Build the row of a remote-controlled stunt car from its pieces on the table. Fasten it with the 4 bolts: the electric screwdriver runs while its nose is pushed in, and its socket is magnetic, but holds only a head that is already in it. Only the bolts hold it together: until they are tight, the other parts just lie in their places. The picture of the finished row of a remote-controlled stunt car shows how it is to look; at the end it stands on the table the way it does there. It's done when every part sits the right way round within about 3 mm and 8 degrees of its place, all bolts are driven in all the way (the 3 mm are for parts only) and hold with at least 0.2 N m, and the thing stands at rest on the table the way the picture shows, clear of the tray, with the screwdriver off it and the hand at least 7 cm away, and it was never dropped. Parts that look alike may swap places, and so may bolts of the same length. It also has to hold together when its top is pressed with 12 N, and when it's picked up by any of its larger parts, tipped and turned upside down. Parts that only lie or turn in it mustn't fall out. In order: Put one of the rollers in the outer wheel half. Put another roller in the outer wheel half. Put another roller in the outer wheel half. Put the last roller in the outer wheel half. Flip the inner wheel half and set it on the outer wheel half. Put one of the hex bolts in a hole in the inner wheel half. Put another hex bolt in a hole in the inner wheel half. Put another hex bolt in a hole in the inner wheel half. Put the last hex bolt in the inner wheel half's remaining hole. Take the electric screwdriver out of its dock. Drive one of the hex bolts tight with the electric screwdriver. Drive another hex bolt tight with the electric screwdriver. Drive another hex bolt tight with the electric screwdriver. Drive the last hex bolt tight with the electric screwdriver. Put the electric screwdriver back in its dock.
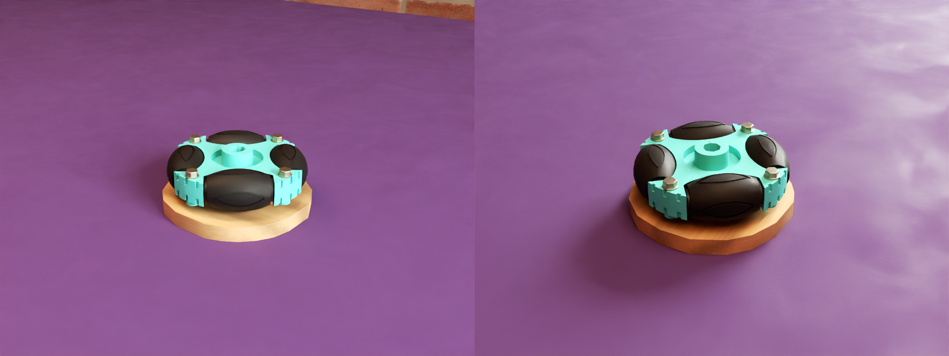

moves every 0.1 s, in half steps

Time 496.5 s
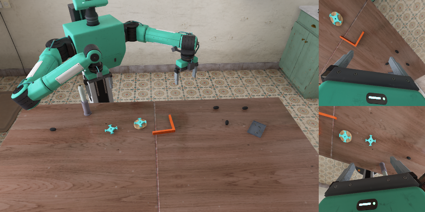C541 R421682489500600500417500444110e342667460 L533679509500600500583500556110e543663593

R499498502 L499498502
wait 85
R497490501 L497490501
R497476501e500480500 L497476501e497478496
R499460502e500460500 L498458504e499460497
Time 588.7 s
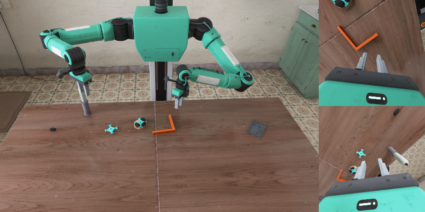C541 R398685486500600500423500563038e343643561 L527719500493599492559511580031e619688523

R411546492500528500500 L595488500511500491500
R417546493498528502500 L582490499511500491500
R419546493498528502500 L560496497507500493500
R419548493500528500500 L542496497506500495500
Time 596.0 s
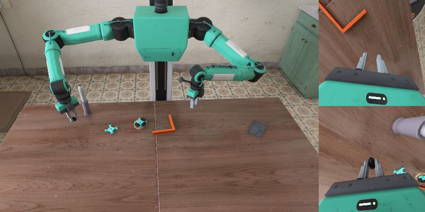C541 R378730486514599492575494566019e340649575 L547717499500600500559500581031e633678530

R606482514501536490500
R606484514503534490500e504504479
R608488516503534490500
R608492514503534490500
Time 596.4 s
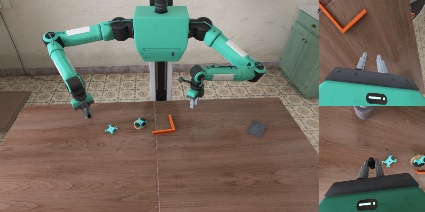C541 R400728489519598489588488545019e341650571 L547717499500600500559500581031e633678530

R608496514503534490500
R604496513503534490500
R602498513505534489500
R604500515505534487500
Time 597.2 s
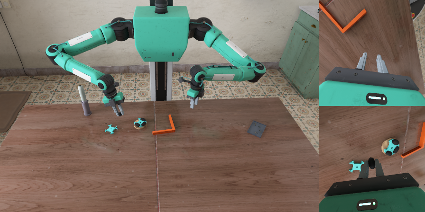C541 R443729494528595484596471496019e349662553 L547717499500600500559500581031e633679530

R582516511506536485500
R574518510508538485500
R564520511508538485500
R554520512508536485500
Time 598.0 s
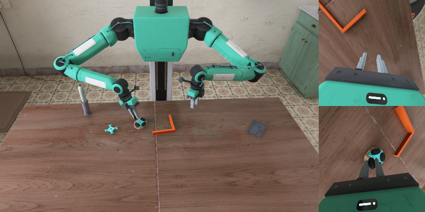C541 R464739497537590479575457449019e358677544 L547717499500600500559500581031e633678530

R504524504503510494500 L500500502
R500520504
R500510502
hold
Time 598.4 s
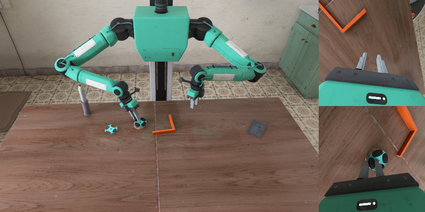C541 R464742497539590479572456447019e359679546 L547717499500600500559500581031e633678530

hold
hold
hold
hold
R500500502
hold
hold
R500498502
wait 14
R500498500
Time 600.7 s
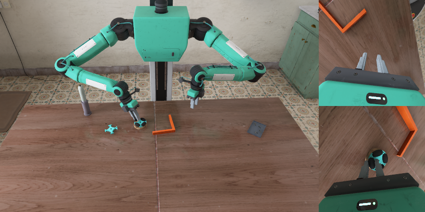C541 R464742497539590479573456447019e359679546 L547717499500600500559500581031e633678530

R498496496
R498496496
R500500498
hold
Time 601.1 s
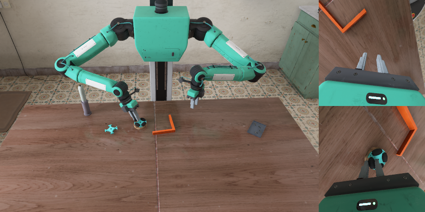C541 R464742496539590479573456447019e359679546 L547717499500600500559500581031e633678530

R500502502
R500502502
R500502502
R500502502
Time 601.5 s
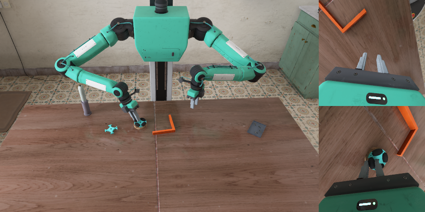C541 R464743496539590479573456447019e359679546 L547717499500600500559500581031e633678530

hold
R500500502
R500500500
R502502500
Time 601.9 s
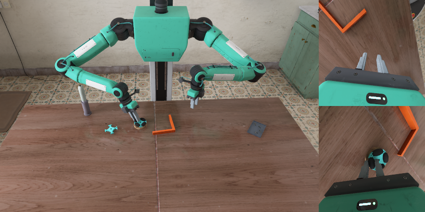C541 R464744496539590479573456447019e359679546 L547717499500600500559500581031e633678530

R502502500
hold
R500502502
R500502502
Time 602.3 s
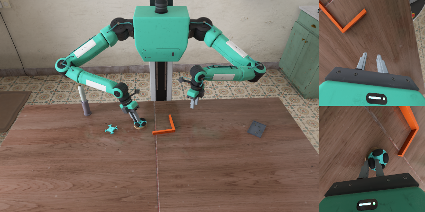C541 R464744496539590479573456447019e359680546 L547717499500600500559500581031e633678530

hold
hold
R500502502500502502500
hold
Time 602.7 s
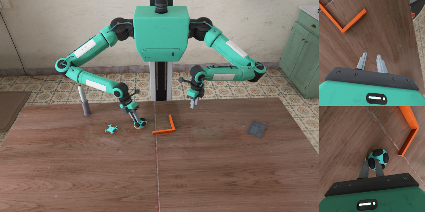C541 R464744496538590478572456446019e359680546 L547717499500600500559500581031e633678530

hold
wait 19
R500498502500498500500
R500496502
R500496500500498500500
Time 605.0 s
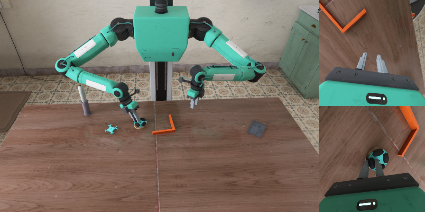C541 R464744496538590479573456447019e359680545 L547717499500600500559500581031e633678530

hold
hold
R500500502
R500502502
R498504502
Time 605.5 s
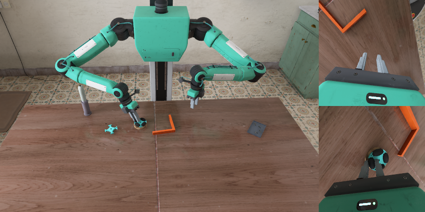C541 R464744496538590479573456447019e359680545 L547717499500600500559500581031e633678530

hold
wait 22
R500500502
R500496500
hold
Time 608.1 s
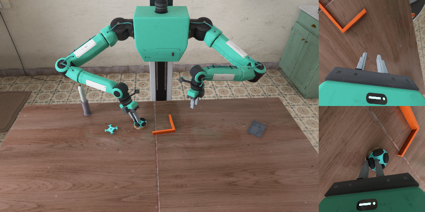C541 R464744496539590479573456447019e359680546 L547717499500600500559500581031e633678530

R502496502
R502498504
R500500504
R498502502
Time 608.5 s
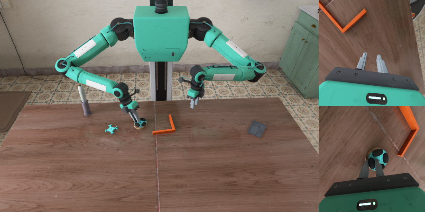C541 R464744496538590479573456447019e359680545 L547717499500600500559500581031e633678530

R498504502
hold
hold
hold
hold
R500502502
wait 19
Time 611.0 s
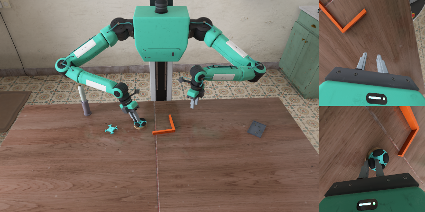C541 R464744496539590479573456447019e359680546 L547717499500600500559500581031e633678530

R500502502500500500514
R500502502500500500512
hold
hold
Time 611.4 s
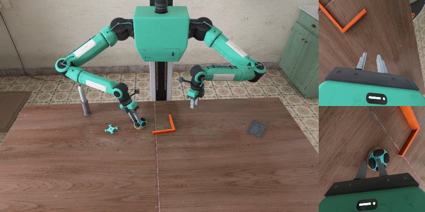C541 R464744496539590479573456447031e359680546 L547717499500600500559500581031e633678530

hold
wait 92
R498496502
R495486507
R491476507498496502500
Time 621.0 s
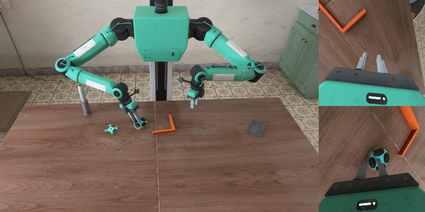C541 R463743497539590479573456447031e358679546 L547717499500600500559500581031e633678530

R493476507497488506500
R492480503495480509500e499478488
R490482501493474513500
R484482498494470515500
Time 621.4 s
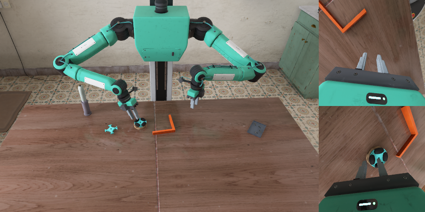C541 R461739497536591480581459459031e357675545 L547717499500600500559500581031e633678531

R481482496494468515500
R477484492492466515523
R475486491492466515500
R471490489494466515500
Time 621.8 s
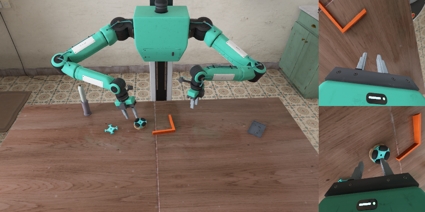C541 R457736495530594483593467482054e357671543 L547717499500600500559500581031e633678531

R468490487496466515500
R466492486495464513500
R466492486495464513500
R466494484495466513500e495478494
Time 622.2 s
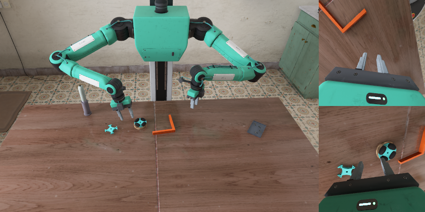C541 R450735492525596487597476508054e355667543 L547717499500600500559500581031e633678531

R464496484496466515500
R462496482497464512500
R460496484497464512500
R460500486497464512500
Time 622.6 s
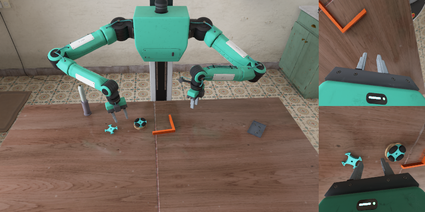C541 R442734488519598490593486533054e354663543 L547717499500600500559500581031e633678530

R462502486497464512500
R464504484499464512500
R468506485499464512500
R470506487499464510500
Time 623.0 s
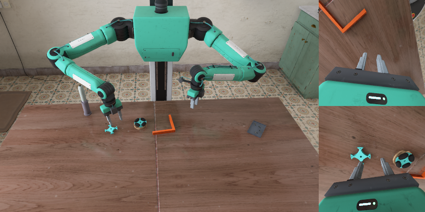C541 R434735485512599493582494557054e354661543 L547717499500600500559500581031e633678530

R473508489501464510500
R473510491501464510500
R479512492501464510500e508494485
R485514492501464510500
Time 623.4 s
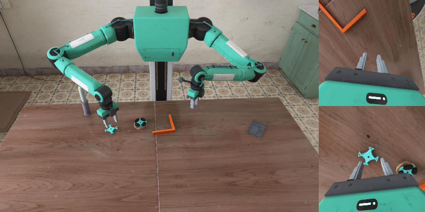C541 R428738482507600497565498576054e355660541 L547717499500600500559500581031e633678530

R489514493503464510500
R491516495503468510500
R494516499503476506500
R498514502500484504500
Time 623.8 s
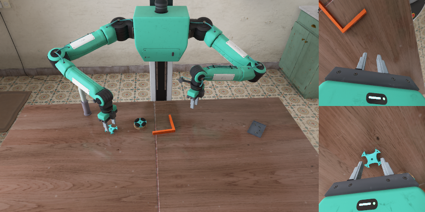C541 R427741481501600500546500589054e357661538 L547717499500600500559500581031e633678531

R498508502
hold
hold
hold
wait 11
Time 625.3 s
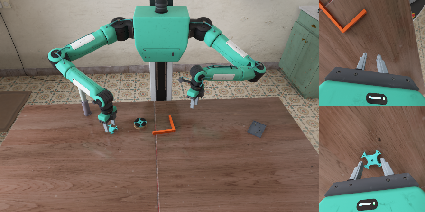C541 R426743481500600500543500590054e357661538 L547717499500600500559500581031e633678531

R502504504
R503510506
R502514504
R500514502
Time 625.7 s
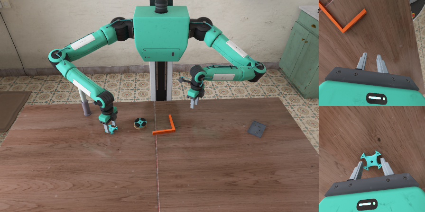C541 R427745481500600500543500590054e357662538 L547717499500600500559500581031e633678531

R498514502
R498510502
R500506502
R500504502
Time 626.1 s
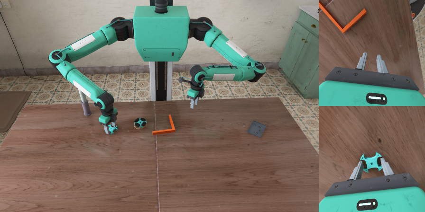C541 R426747482500600500543500590054e358663538 L547717499500600500559500581031e633678531

hold
hold
R500498502500500500466
hold
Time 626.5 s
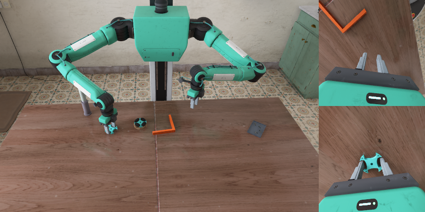C541 R426748482500600500543500590040e358663538 L547717499500600500559500581031e633678531

hold
hold
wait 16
R502490502 L498492500498504504540
R502474502 L494482497499510512540
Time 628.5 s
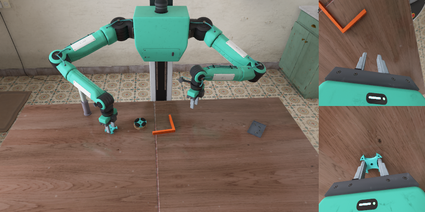C541 R426748482500600500543500590036e358663538 L547717499500600500559500580033e633678531

R502456504499500492500 L487470493498518522540
R502440504500500482500 L485462494497522528523
R506424503501500472500 L483458494495524531500
R515412504500500466500 L481458496493524531500
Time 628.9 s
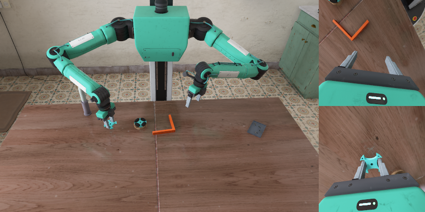C541 R427735482512599500543495590036e353659543 L544710497480598500570514570088e637676534

R523410508500500462500e474470537 L479458494493524529500
R527410509500500462500 L477456494493522529500
R535408508500500462500 L473454493491522531500
R541410510500500462500 L471456495489522531500
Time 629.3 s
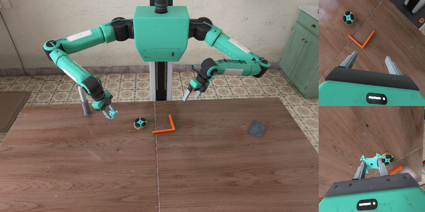C541 R433717483538593499540484590036e348653551 L539701496460592500575533557088e640675538

R547410511500500462500 L473456497487522532500
R550410515500500462500 L473456497487522532500
R556414516500500462500 L473454497485520530500
R560420513500498462500 L472452497485518530500
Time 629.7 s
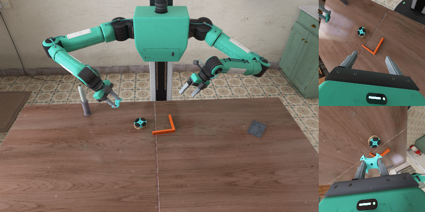C541 R443698486561579499534475590036e346652555 L533692495441580499573554541088e642676540

R566422513500500462500 L470450497483518530500
R570426512500500462500e503502492 L468452500483518530500
R570430514500500462500 L468456500481516530500e494516505
R568436515500500462500 L470458497481516530500
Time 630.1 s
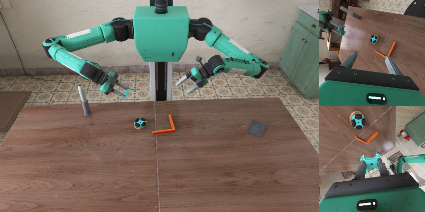C541 R455685488578563499527467590036e347652554 L527683494426568499565571526088e641679541

R572442514500500462500 L469460495479514530500
R574448510500500462500 L469464495479514530500
R573454506500500462500 L469464495479512530500
R573462508500500460500 L467466496477510531500
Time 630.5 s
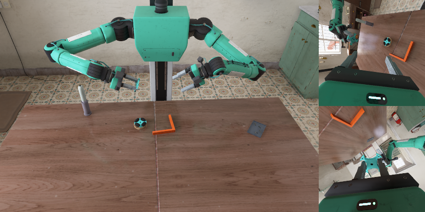C541 R472672490593536499516460590036e349657550 L520674493412547499547588506088e638685542

R572470510500500460500 L466470500477510531500
R568476511498500462500 L466472502477510531500
R561482507498500466500 L466476502475508531500
R553488504499502470500 L464482502475506531500
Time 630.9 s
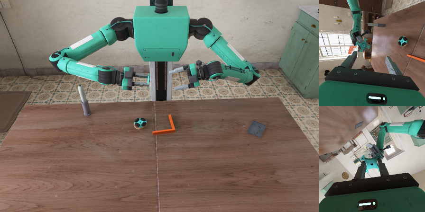C541 R485667491599513499506458591036e356670544 L513669492404529499529595490088e632694543

R543494503500502478500 L464486502475504531500
R535498504 L464488502475502529500
R525498503 L464490500479500525500
R512498503 L464494500484500520500
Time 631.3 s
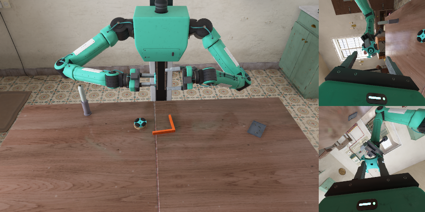C541 R494666491600500499501458591036e361677541 L505666492400506498506595471088e623706545

L466496502491500513500
L466498502
L474498501498500500500
L488498499
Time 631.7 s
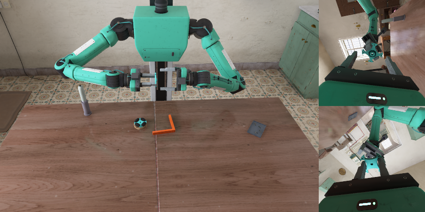C541 R494666491600500499501458591036e361677541 L498666492400500498501594466088e617710543

hold
hold
hold
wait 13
L494500503
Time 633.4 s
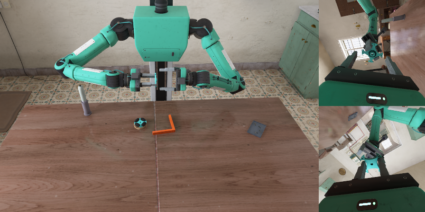C541 R494666491600500499501458591036e361677541 L498666491400500498501594466088e616710543

L486502502
L482502500
L482500502
L486498504
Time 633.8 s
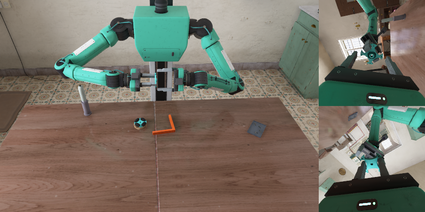C541 R494666491600500499501458591036e361677541 L495666491400500498501594466088e614711542

L488498503
hold
L496498502
L498498502500500500472
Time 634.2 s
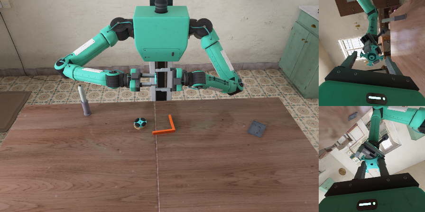C541 R494666491600500499501458591036e361677541 L493666491400500498501594466088e613711541

hold
hold
hold
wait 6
R502498502500500500514
